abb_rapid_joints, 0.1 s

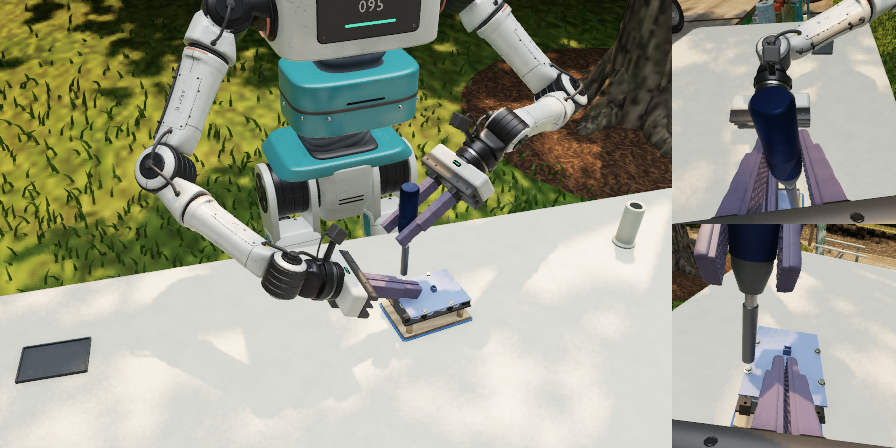R joints 33 35 -52 77 -66 59 -88, 460 -39 64, -2 90 -43, 100 3 1, 2. L joints 39 34 -56 111 -104 49 -27, 426 -60 177, 14 -84 -52, -99 -17 1, 33. Torso joints 392. Base. Camera 1190 -456 831, -75 28 -60, 35 94 0
T_ROB_R: MoveAbsJ [33.3,35.2,-51.5,77.3,-65.7,59.2,-88.2], vmax, fine, tool0;
T_ROB_R: g_MoveTo 2.5;
T_ROB_L: MoveAbsJ [39.1,34.3,-55.8,111.1,-104.4,49.1,-27.0], vmax, fine, tool0;
T_ROB_L: g_MoveTo 32.6;
Set_torso [391.5];
Set_base [0.0,0.0,0.0];

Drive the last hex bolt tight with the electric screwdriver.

T_ROB_R: MoveAbsJ [33.4,35.2,-52.0,77.0,-66.5,59.0,-87.8], vmax, fine, tool0;
T_ROB_R: g_MoveTo 6.2;
T_ROB_L: MoveAbsJ [39.1,34.2,-55.8,110.9,-104.2,49.0,-27.2], vmax, fine, tool0;
T_ROB_L: g_MoveTo 22.5;
